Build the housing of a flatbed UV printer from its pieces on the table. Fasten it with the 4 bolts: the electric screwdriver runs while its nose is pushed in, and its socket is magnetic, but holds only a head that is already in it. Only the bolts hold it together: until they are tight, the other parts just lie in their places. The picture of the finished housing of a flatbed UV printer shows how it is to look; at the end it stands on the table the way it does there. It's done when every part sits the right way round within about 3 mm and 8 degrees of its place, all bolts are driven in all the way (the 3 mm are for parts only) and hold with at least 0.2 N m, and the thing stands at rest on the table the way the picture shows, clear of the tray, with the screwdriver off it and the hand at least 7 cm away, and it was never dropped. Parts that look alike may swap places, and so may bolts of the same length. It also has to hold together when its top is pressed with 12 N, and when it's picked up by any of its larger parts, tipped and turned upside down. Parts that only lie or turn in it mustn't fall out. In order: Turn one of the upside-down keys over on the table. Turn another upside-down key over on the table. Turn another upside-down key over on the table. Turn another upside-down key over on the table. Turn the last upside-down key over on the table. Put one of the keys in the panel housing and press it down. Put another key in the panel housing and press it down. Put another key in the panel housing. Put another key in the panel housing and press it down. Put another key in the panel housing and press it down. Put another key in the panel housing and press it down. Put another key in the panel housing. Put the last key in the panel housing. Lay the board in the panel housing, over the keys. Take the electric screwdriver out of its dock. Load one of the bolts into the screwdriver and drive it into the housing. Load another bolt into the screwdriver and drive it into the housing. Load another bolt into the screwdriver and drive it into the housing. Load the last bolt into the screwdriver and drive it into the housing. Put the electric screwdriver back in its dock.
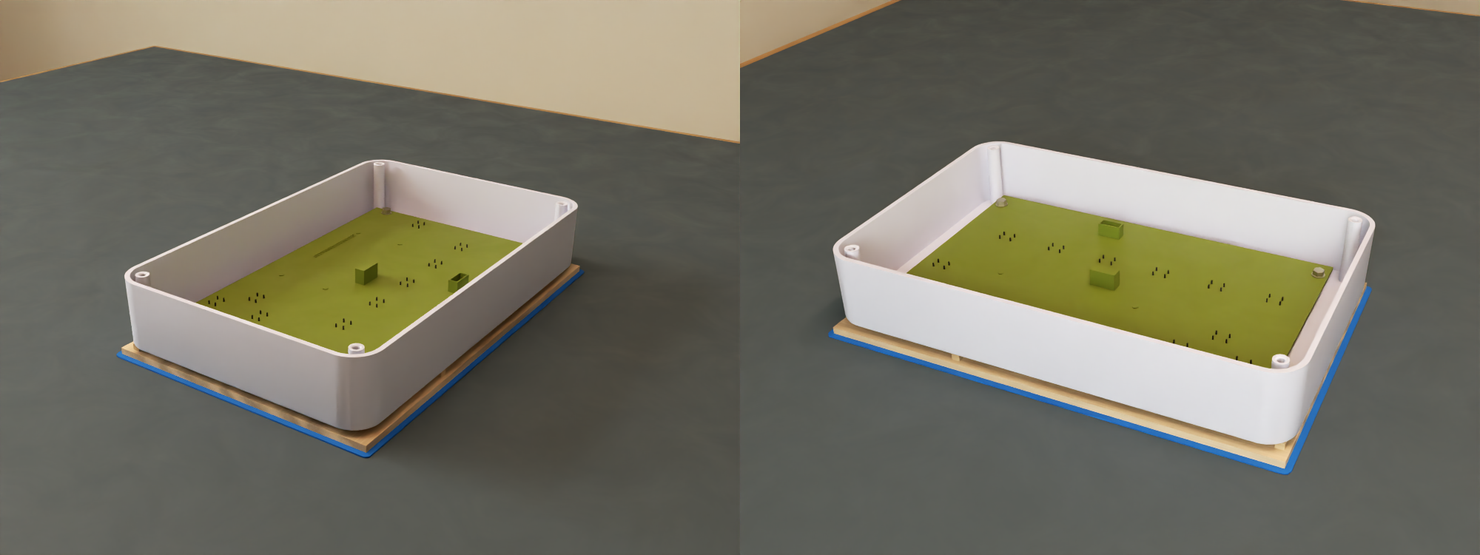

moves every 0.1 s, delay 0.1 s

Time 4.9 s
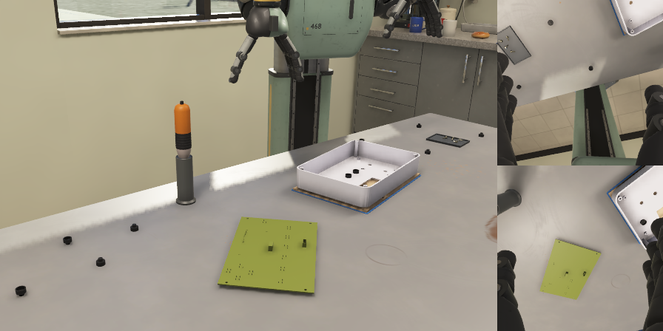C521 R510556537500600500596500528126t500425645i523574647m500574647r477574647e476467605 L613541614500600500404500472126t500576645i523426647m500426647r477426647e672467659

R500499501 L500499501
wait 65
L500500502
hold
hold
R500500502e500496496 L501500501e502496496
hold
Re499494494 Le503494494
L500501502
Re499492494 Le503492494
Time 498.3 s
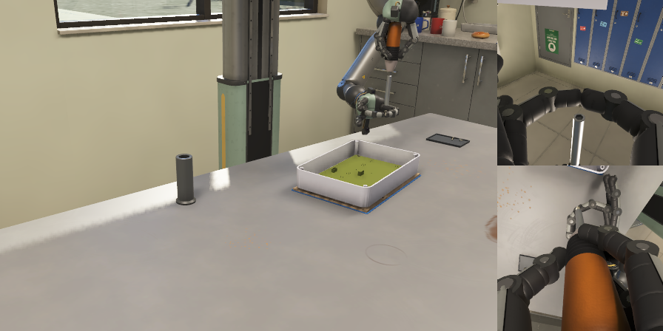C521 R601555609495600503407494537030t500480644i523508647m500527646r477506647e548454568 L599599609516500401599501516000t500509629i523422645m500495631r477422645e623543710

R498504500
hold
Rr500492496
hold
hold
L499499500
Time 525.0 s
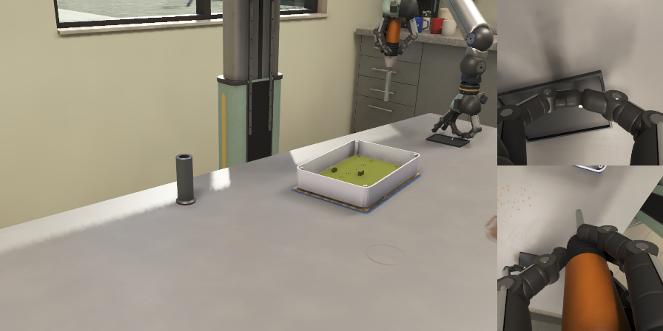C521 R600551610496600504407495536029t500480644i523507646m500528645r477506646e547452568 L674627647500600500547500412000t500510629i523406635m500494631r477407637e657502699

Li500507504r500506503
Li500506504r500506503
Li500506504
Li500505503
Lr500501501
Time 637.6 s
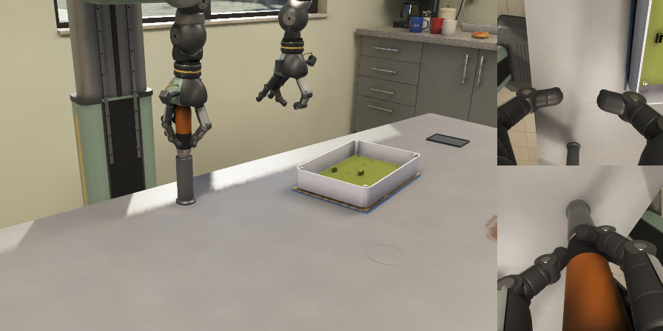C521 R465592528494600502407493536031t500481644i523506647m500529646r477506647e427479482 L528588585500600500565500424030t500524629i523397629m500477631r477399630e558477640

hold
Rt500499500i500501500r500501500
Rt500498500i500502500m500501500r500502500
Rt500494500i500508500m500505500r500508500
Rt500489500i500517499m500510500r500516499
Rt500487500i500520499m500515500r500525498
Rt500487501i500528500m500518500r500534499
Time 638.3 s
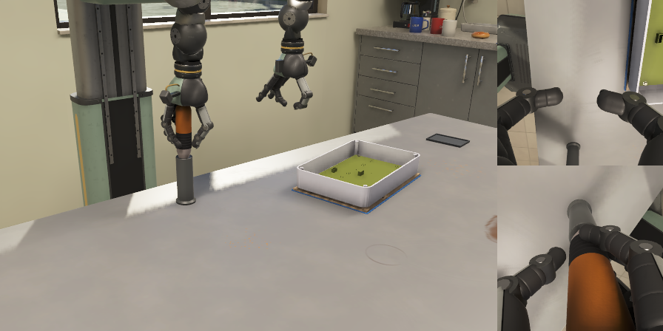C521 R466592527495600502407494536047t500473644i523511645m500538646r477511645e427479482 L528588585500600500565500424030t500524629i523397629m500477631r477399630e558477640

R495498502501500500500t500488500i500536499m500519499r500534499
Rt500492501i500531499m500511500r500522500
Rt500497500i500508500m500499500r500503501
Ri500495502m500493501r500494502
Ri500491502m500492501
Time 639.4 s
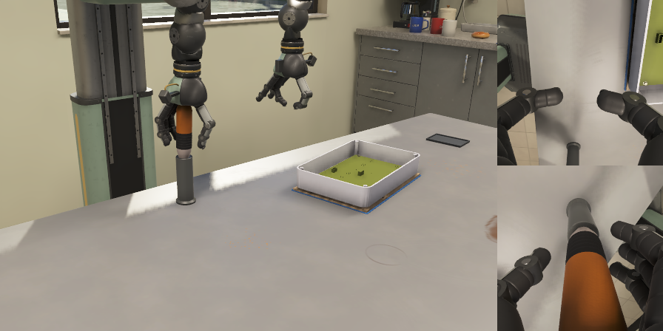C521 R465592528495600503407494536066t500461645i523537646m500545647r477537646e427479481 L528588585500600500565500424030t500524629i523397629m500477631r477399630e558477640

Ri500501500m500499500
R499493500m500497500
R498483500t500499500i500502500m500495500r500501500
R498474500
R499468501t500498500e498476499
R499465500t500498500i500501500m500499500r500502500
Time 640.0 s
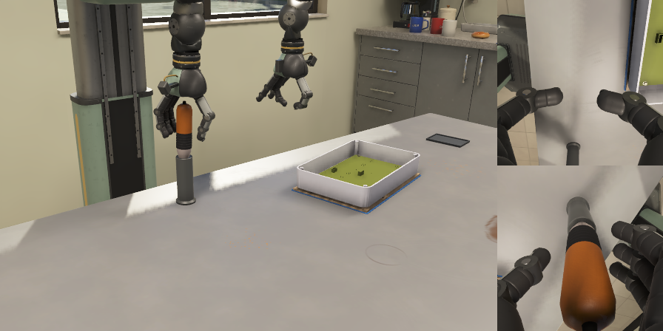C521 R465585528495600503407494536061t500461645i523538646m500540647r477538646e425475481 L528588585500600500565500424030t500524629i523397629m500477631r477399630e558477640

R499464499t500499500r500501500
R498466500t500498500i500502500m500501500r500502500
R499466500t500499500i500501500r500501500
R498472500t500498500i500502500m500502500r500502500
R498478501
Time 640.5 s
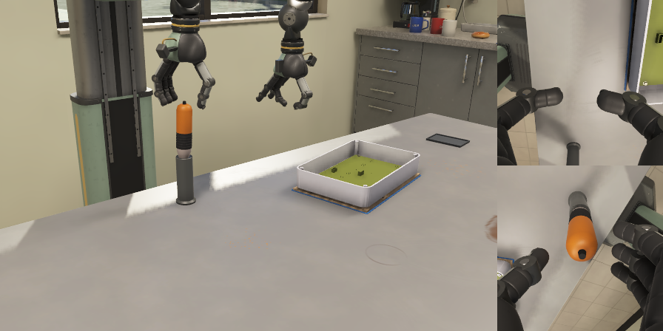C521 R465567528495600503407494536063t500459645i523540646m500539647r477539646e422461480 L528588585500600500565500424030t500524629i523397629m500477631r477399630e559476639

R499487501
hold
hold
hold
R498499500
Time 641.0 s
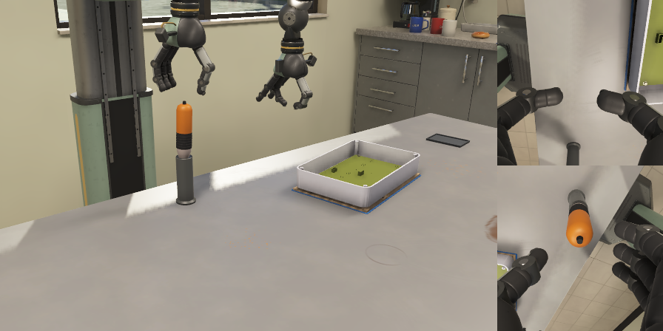C521 R465561528495600503407494536065t500458645i523541646m500541647r477541646e421458480 L528588585500600500565500424030t500524629i523397629m500477631r477399630e559476639

hold
hold
hold
hold
hold
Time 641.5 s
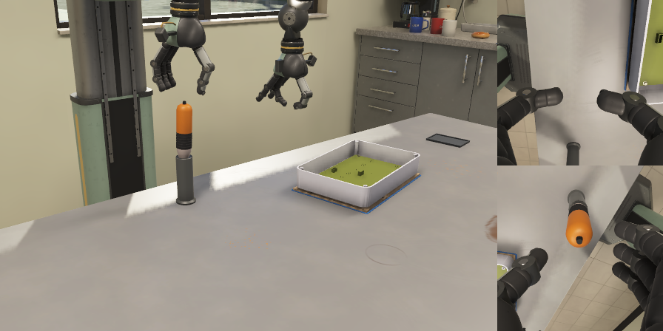C521 R465561528495600503407494536065t500458645i523541646m500541647r477541646e421457480 L528588585500600500565500424030t500524629i523397629m500477631r477399630e559476639

hold
hold
hold
hold
hold
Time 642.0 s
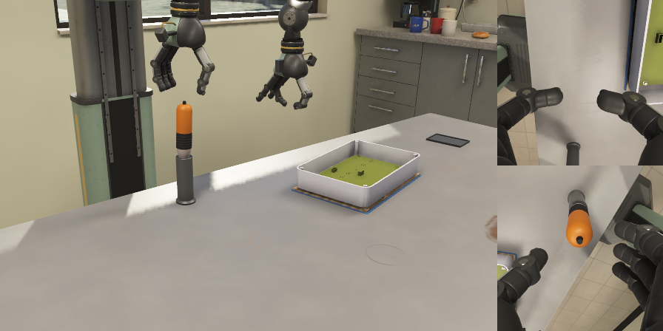C521 R465561528495600503407494536065t500458645i523541646m500541647r477541646e421457480 L528588585500600500565500424030t500524629i523397629m500477631r477399630e559476640

done
